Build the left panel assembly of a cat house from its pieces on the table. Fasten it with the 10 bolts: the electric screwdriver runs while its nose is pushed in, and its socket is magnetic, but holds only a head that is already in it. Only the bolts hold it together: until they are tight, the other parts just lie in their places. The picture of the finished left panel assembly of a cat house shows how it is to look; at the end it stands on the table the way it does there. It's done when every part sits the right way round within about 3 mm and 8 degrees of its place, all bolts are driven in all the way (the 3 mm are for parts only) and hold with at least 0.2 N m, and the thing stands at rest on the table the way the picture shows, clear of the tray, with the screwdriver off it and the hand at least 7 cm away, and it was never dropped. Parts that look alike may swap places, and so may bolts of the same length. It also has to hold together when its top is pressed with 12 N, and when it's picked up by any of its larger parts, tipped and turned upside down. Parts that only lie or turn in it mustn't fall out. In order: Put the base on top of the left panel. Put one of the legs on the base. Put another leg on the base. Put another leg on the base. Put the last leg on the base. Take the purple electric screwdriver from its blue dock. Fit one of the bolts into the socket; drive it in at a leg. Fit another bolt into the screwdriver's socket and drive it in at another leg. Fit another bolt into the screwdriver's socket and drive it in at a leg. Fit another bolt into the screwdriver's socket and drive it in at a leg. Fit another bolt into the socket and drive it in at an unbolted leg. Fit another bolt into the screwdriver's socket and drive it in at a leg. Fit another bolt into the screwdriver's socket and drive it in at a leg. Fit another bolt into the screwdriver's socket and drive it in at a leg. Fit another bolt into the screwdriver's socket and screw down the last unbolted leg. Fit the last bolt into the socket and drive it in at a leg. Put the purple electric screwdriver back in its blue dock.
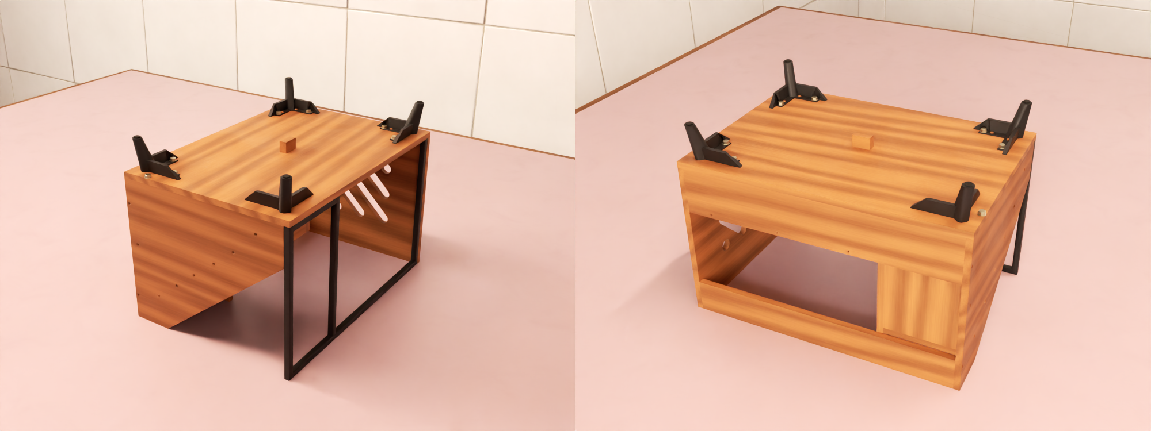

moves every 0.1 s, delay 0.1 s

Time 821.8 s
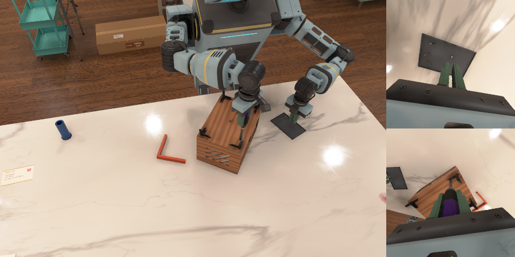C550 R544700427501600500430501428029e481658471 L616760481500600500565500424008e671709535

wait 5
R500499500
R499497500
R499495500
R500494500
hold
hold
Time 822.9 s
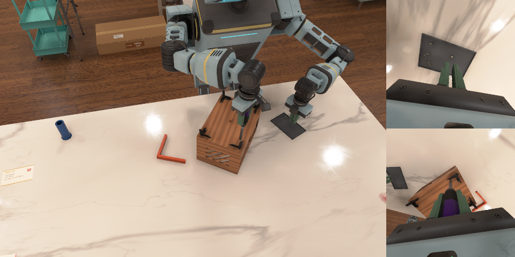C550 R544698427501600500430501428029e481657471 L616760481500600500565500424008e671709535

hold
hold
hold
hold
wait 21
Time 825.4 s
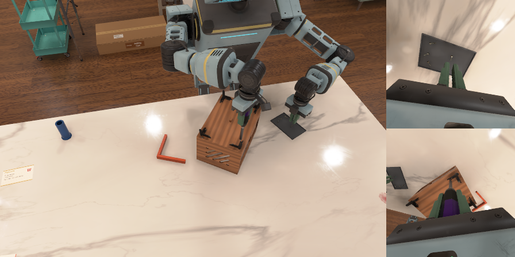C550 R544698427501600500430501428029e481657471 L616760481500600500565500424008e671709535

hold
hold
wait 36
R501500500
R502501500
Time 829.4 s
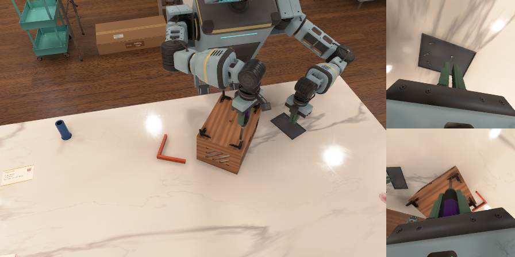C550 R544698427501600500430501428029e481657471 L616760481500600500565500424008e671709535

R501502499
R500502499
R500503500
R500503500
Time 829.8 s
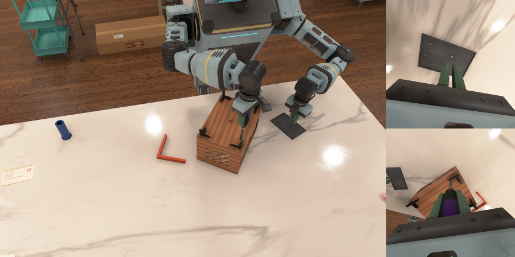C550 R544700427501600500430501428029e481658471 L616760481500600500565500424008e671709535

R499502500
R499501500
hold
hold
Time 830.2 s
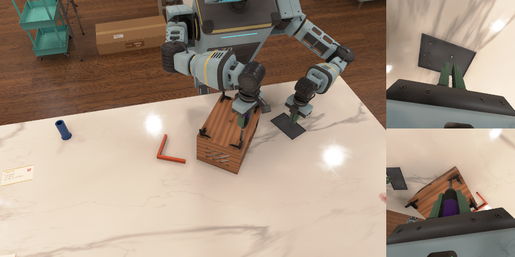C550 R544701427501600500430501428029e481658470 L616760481500600500565500424008e671709535

hold
hold
hold
hold
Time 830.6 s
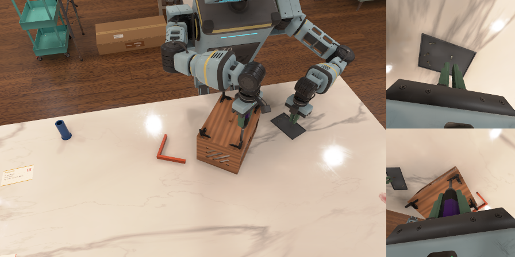C550 R544701427501600500430501428029e481658470 L616760481500600500565500424008e671709535

hold
hold
R500501501
R500503501
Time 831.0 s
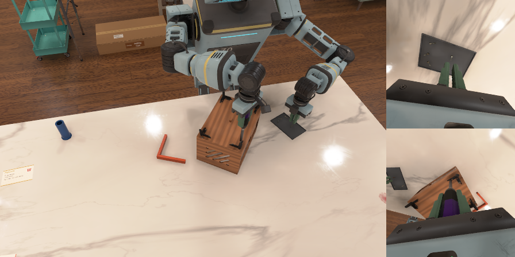C550 R544701427501600500430501428029e481658470 L616760481500600500565500424008e671709535

R500504500
R500504500
hold
R500503500
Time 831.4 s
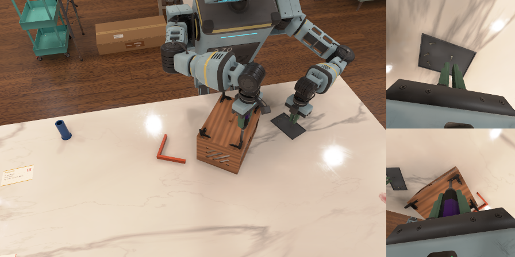C550 R544702427501600500430501428029e481659470 L616760481500600500565500424008e671709535

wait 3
R500504500
R500505500
hold
hold
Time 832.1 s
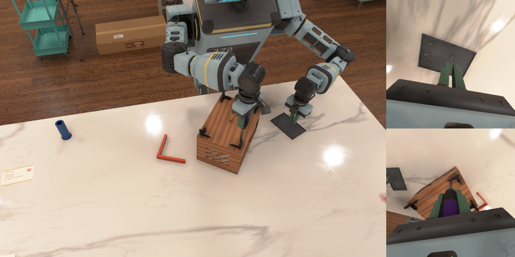C550 R544702427501600500430501428029e481659470 L616760481500600500565500424008e671709535

R499504500
R499505500
hold
hold
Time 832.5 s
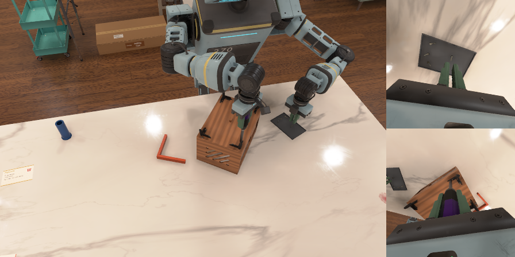C550 R544702427502600500430501428029e480659470 L616760481500600500565500424008e671709535

hold
R500505500
hold
hold
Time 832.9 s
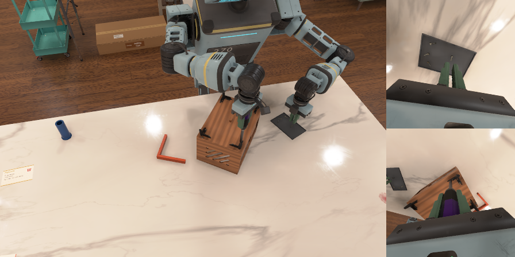C550 R544703427501600500430501428029e480659470 L616760481500600500565500424008e671709535

hold
R500505500
hold
hold
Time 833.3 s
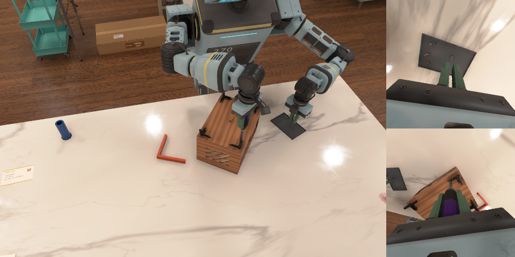C550 R544703427501600500430501428029e480659470 L616760481500600500565500424008e671709535

hold
R500505500
hold
hold
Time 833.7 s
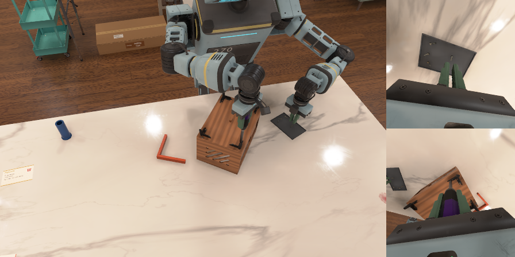C550 R544703427501600500430501428029e480659470 L616760481500600500565500424008e671709535

R500505500
hold
hold
hold
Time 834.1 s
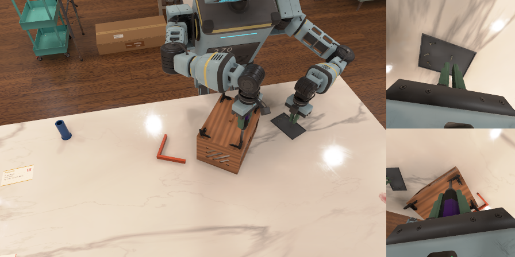C550 R544703427501600500430501428029e480660470 L616760481500600500565500424008e671709535

R500505500
hold
hold
R499505500
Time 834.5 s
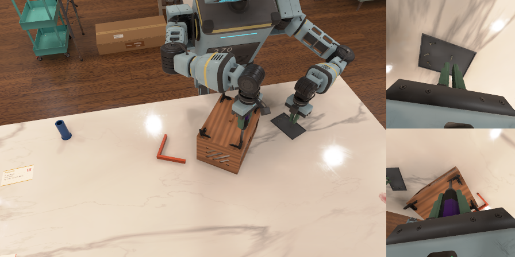C550 R544703427501600500430501428029e480660470 L616760481500600500565500424008e671709535

hold
R500505500
R500505500
hold
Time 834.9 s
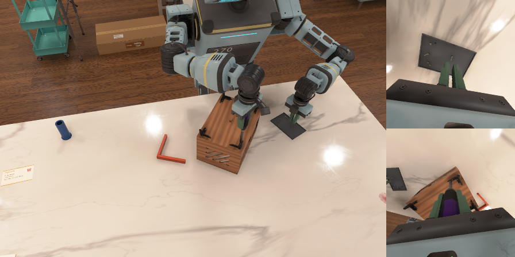C550 R544703427501600500430501428029e480660470 L616760481500600500565500424008e671709535

hold
R500506500
hold
hold
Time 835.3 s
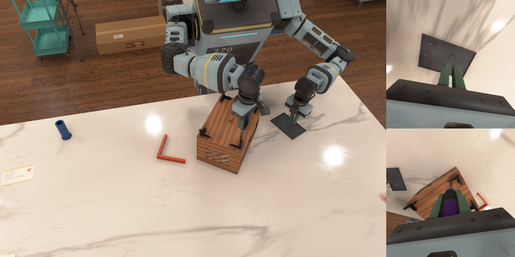C550 R544704427501600500430501428029e480660470 L616760481500600500565500424008e671709535

hold
hold
hold
hold
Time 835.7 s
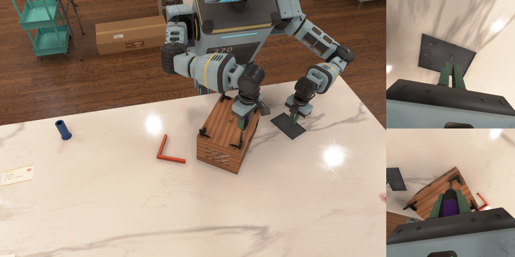C550 R544704427501600500430501428029e480660470 L616760481500600500565500424008e671709535

L500502499
L500505499
L500510499500501500500
L500514499
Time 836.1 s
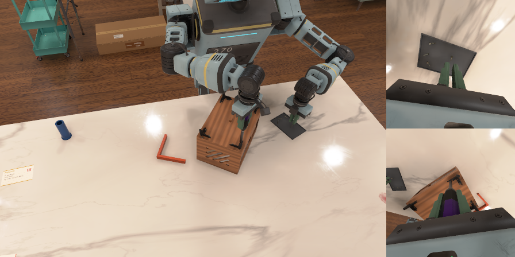C550 R544704427501600500430501428029e480660470 L616761481500600500564500424008e671709535

R500506500 L501516499
L501516498
R499505500 L500512499500501500500
L500509499
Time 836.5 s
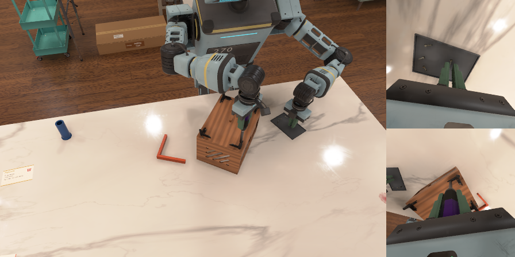C550 R544704427501600500430500428029e480660470 L617768480500600500564500423008e670711536

L500506499500500500500
hold
L499501500
L499501500500500500497
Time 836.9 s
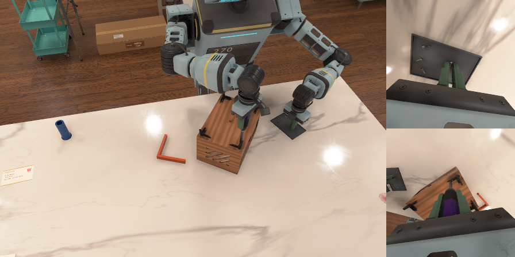C550 R544704427502600500430501428029e480660470 L617770480500600500563500423008e670713536

hold
R500506500
hold
hold
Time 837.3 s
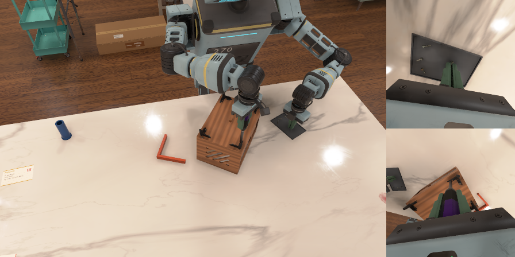C550 R544704427501600500430501428029e480660470 L616770480500600500563500423002e670713536

hold
hold
hold
hold
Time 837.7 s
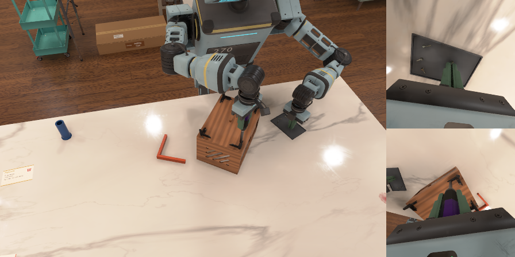C550 R544704427501600500430501428029e480660470 L616770480500600500563500423002e670713536

hold
hold
hold
hold
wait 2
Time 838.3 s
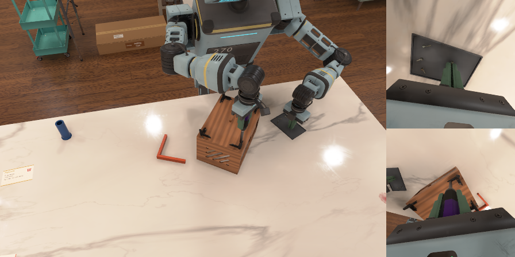C550 R544704427501600500430501428029e480660470 L616770480500600500563500423002e670713536

hold
hold
hold
hold
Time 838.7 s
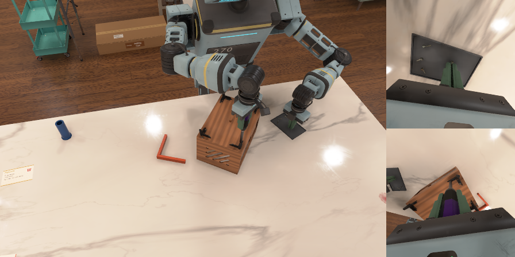C550 R544704427501600500430501428029e480660470 L616770480500600500563500423002e670713536

hold
L500498500
L500495500
L498490500500499501500
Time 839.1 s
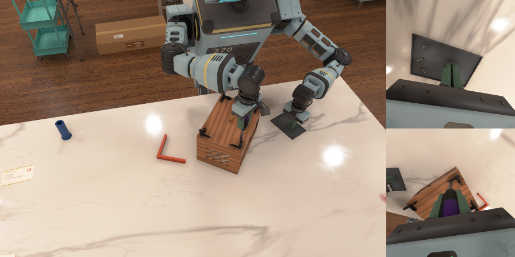C550 R544704427501600500430501428029e480660470 L616770481500600500563500423003e670713536

L497487501501496502500
L493484502502491505500
L488483503503484510500
L483482506505476515500e505498508
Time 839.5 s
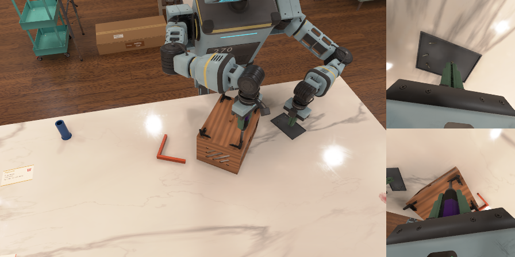C550 R544704427501600500430501428029e480660470 L614763481494600501570505429003e671711536

L478482508507470518500
L476481507510466520500
L476482506513465522500
L476479506516466522500
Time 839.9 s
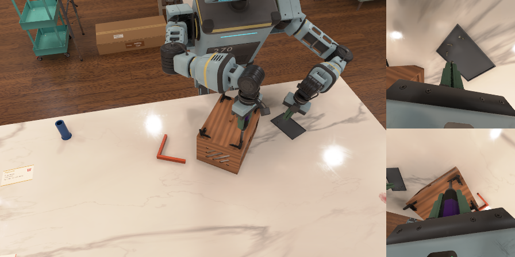C550 R544704427501600500430501428029e480660470 L606756484470595504588529463003e672712540

L475478508519468522500
L475477508522470521500
L476477507525471521500
L476476507527473521500e502504510
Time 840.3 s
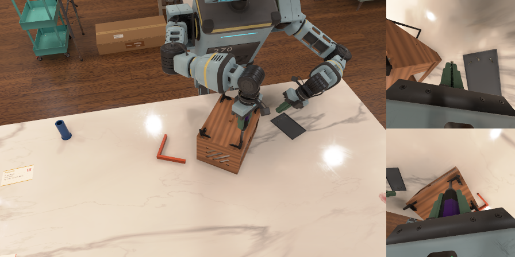C550 R544704427501600499430501428029e480660470 L594745488436577506575561525003e674716547

L476476508529476520500
L476477508531479520500
L477477507533481521500
L477477506534483521500
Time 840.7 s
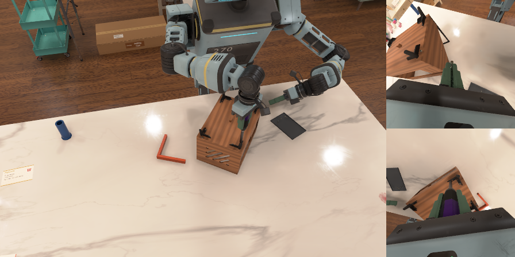C550 R544704427501600499430501428029e480660470 L585736491416554507544559568003e674717550

L477477506536486520500
L480478506533490518500
L484481505529493516500
L488486504523495513500
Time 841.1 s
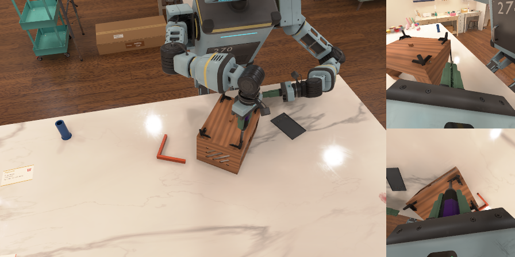C550 R544704427501600500430501428029e480660470 L574725494402520507511519598003e671724553

L492491502516497509500
L496495500508499505500
hold
hold
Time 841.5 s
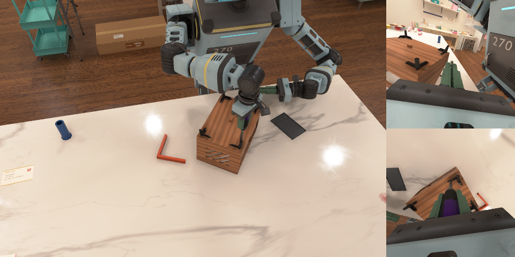C550 R544704427501600499430501428029e480660470 L572722495400507507507500600003e670726554

hold
hold
hold
hold
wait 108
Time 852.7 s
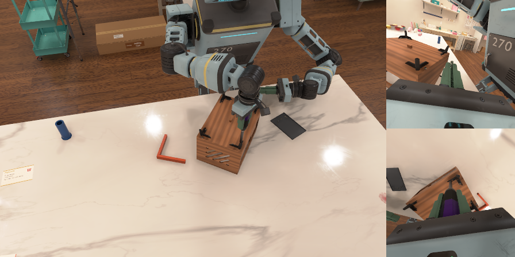C550 R544704427501600500430501428029e480660470 L572722495400507507507500600003e670726554

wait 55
R499503500
R499484498
R499463497
R501464500
R502481506
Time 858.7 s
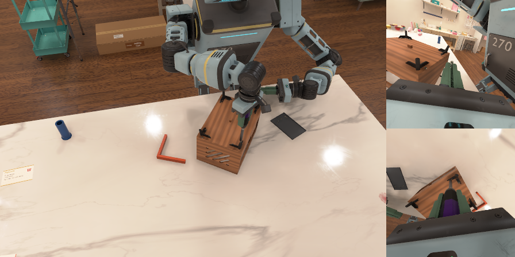C550 R544697426501600500430501428029e482656471 L572722494400507507507500600003e670726554

R505494514
R509495522
R513494532
R516493540 L500500501
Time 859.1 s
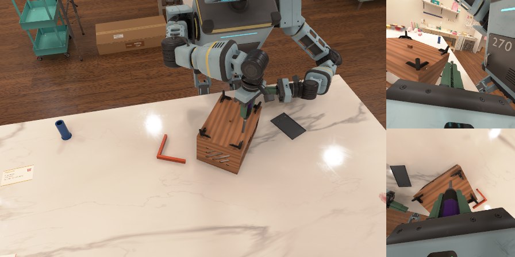C550 R547691434501600500430500428029e481653472 L572722494400507507507500600003e670726554

R518494544
R518496546
R518497547
R518498547
